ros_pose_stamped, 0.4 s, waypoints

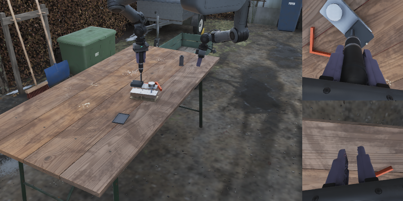R 413 -289 183, 11 14 -98, -77 64 0, 20. L 447 189 285, 0 0 -100, 17 98 0, 33. Base. Camera -1180 1005 975, 77 -42 -48, -48 -88 0
right_pose: {position: {x: 0.4131, y: -0.2886, z: 0.1832}, orientation: {x: -0.421, y: 0.903, z: 0.038, w: 0.079}}
right_gripper: {position: 0.0199}
left_pose: {position: {x: 0.4469, y: 0.1885, z: 0.2848}, orientation: {x: -0.087, y: -0.996, z: 0.000, w: 0.001}}
left_gripper: {position: 0.0332}
base: {forward: 0.0000, left: 0.0000, turn_left: 0.000}

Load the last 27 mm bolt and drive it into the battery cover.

right_pose: {position: {x: 0.4128, y: -0.2887, z: 0.1833}, orientation: {x: -0.421, y: 0.903, z: 0.039, w: 0.079}}
left_pose: {position: {x: 0.4467, y: 0.1889, z: 0.2816}, orientation: {x: -0.087, y: -0.996, z: 0.001, w: -0.002}}
left_gripper: {position: 0.0003}
base: {forward: 0.0000, left: 0.0002, turn_left: 0.000}
